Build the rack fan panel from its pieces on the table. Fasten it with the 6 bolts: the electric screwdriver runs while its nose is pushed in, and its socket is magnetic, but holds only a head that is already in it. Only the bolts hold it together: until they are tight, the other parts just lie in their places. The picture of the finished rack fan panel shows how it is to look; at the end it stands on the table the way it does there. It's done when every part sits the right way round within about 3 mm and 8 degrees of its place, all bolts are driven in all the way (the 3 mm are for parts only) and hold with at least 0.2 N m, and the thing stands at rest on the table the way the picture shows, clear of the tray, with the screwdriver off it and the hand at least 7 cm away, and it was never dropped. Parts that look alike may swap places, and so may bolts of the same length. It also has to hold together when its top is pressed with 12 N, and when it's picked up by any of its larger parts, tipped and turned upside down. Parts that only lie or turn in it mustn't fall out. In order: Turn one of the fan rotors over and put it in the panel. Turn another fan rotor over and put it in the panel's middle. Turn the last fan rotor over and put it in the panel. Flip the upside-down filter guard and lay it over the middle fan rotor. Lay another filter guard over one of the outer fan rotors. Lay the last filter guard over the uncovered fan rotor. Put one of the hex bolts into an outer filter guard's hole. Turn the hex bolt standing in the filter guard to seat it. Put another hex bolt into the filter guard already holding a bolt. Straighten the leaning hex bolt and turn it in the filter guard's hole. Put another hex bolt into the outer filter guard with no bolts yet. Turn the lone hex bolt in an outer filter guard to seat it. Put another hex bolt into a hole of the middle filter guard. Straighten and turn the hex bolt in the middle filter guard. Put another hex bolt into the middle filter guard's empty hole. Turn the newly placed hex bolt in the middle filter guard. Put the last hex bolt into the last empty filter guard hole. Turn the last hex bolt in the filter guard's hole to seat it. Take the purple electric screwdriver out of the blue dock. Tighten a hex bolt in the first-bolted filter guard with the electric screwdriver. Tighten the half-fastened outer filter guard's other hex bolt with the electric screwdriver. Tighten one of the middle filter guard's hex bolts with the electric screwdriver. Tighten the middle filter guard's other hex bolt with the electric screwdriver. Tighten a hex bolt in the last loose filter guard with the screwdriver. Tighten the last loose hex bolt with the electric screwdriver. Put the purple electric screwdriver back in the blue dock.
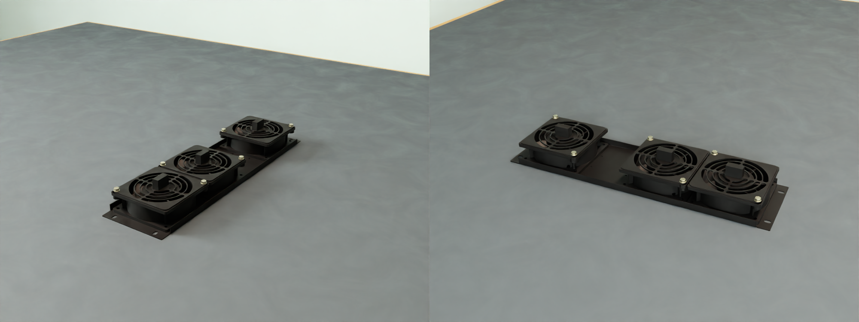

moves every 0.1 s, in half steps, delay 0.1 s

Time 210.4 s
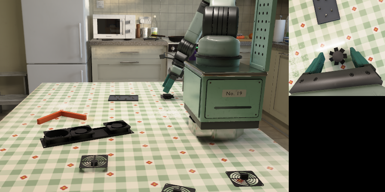C515 R528589619461592500490495599082e579461597

R504498494500426485500
R506498493496422486500
R506498495493422490500
R506498495491424495500e475520512
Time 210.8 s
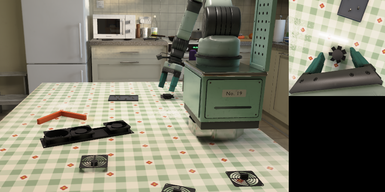C515 R529589618476595480437500578082e565461598

R506498495488426499500
R505496496486426502500
R504496494484428508500
R505496496482434508500
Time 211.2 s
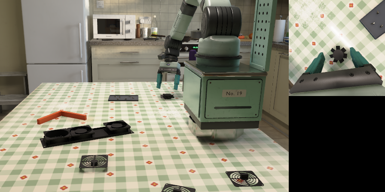C515 R531588617490592462406504534082e563467601

R505496497482444508500
R504496498486460509500
R502498499492474506500e506520508
R502500499496488502500
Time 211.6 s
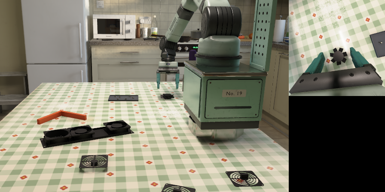C515 R531587616499587451400500502082e562473603

R500500500498496501500
hold
hold
hold
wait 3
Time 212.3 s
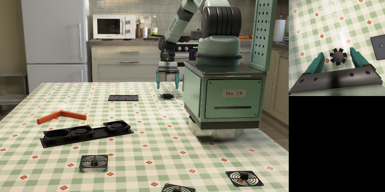C515 R531587616500587450400500500082e563474603

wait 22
R500500500500500500495
R500504500
R500508500
R502512499500500500495
R500518500
R500522500500500500495
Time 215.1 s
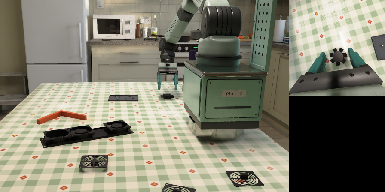C515 R531588616500587450400500500072e562475604

R499522498
R501520497500500500495
R500518500
R501514502502500499495
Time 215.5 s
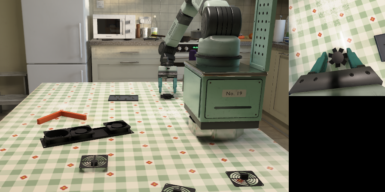C515 R531593616500587450400500500062e562478605

R500510500
R500504500500500500495
hold
R500500500500500500495
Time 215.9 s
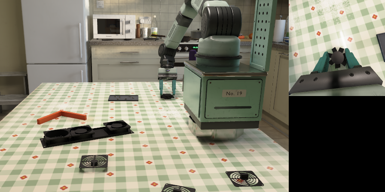C515 R531595616500587451400500500052e561480605

hold
Re455486492
hold
R498498501500500500500
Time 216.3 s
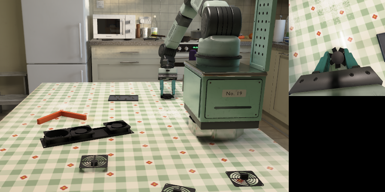C515 R532595616500587450400500500047e558479605

hold
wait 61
R500500500500500500495
hold
hold
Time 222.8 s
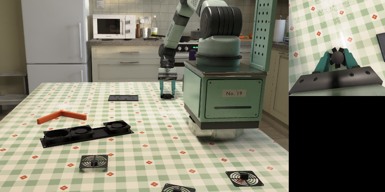C515 R531595616500587450400500500047e556478604

R500500500500500500495
R500500500500500500495
hold
R500500500500500500495
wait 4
Re476494496
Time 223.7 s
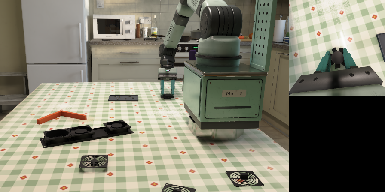C515 R531595616500587450400500500040e556478604

hold
hold
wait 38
R500498500
R500494500
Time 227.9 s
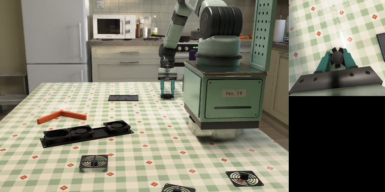C515 R531595616500587450400500500040e553477604

R497488497
R484484490
R473480480501498502500
R457478465500494504500
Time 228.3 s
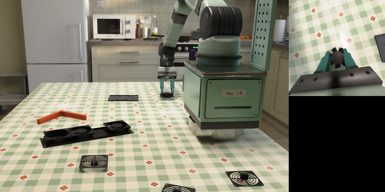C515 R529593615500587450400500500040e551474602

R442480452500494504500
R430486440500494504500
R429490432499494503500
R428490425500494504500
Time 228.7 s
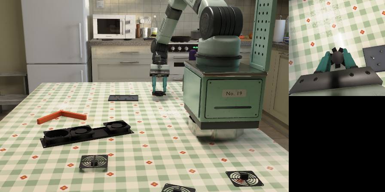C515 R519589605499587451400497497040e546470599

R426488422500494504500
R434490425499496503500
R436490424499496503500e464486479
R439490420
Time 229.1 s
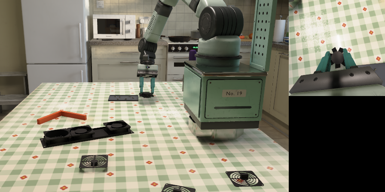C515 R504587589499587450400495492040e536465594

R440490418499498503500
R437492412499498503500
R439492411501498502500
R442490408
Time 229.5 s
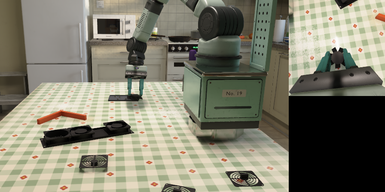C515 R490585572499587450401493490040e528463589

R444490412
R444490413
R446490412
R446492412498502501500
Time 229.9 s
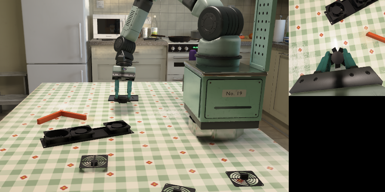C515 R477583550499587451401493490040e515460578

R445494411e458502462
R445496409500502500500
R445498411
R445498409500504500500
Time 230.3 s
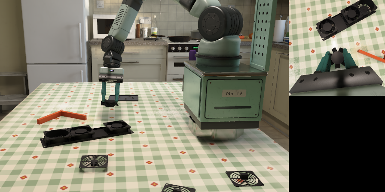C515 R467582534499587450401493491040e507460571

R447496410500506500500
R447498410499506498500
R449500413499504498500
R446502412499506498500
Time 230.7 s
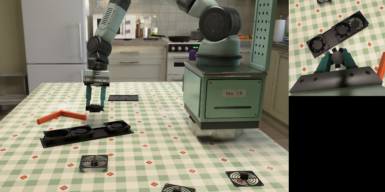C515 R454582512498587450400495495040e495462555

R444502413499508498500
R443506414498508496500
R441510419500510496500
R443516425500510496500e467532438
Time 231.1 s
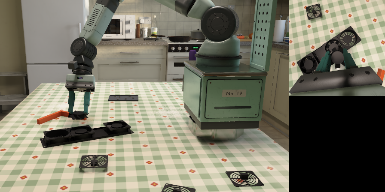C515 R442583493498586450400497500040e486467540

R449518433501510497500
R460520452499508498500
R469518466499506498500
R483516482
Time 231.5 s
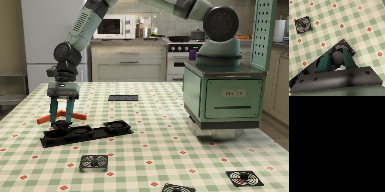C515 R432587481497587450400500506040e481474530

R494510492500502500500
hold
R498500501
hold
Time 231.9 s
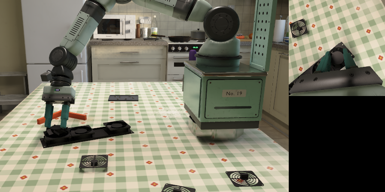C515 R430588479497587450400500507040e481475529

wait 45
R500502500
hold
R501504502
R501506502
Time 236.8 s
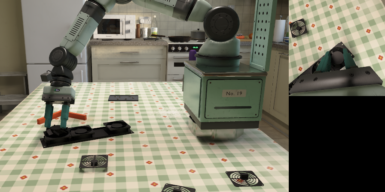C515 R430589479497587450400500507040e481476530

R501508502
R500512500
R500516500500500496500
R500518500499500494500
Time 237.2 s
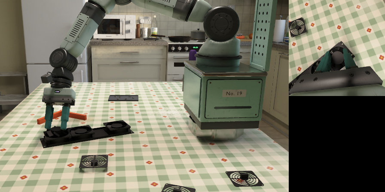C515 R430590479497587450400500507040e480477530

R500516500499500494500
R500512500500500496500
R499506498
R499504498
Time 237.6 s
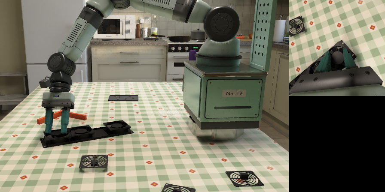C515 R431594479500587450400505507040e479480529

hold
R500502500
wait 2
R498504501
R498504501500500504500
R502504499502500514500
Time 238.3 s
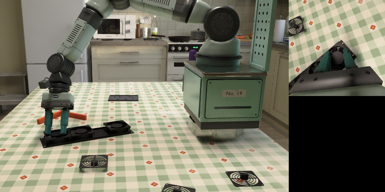C515 R430594479500586450400504507040e479481529

R504504500502500519500
R504500500
R502498499499500498500
R498500501500500485500
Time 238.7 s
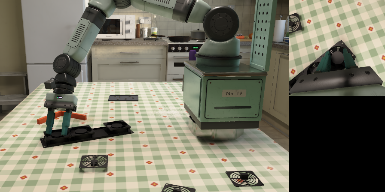C515 R431594479493587450400496507040e480479531

R496500502498500481500
R496500502499500489500
R498500501501500502500
R502500499502500514500
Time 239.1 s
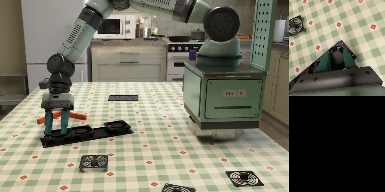C515 R430595479501587450400505507040e479481528

R504498498502500519500
R504498498
R502500499499500498500
R498500501498500486500
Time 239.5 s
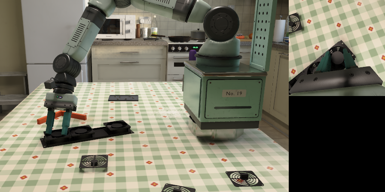C515 R431594479493587451400496507040e480479530

R496500502498500481500
R496500502
R498500501501500502500
R502500499502500514500
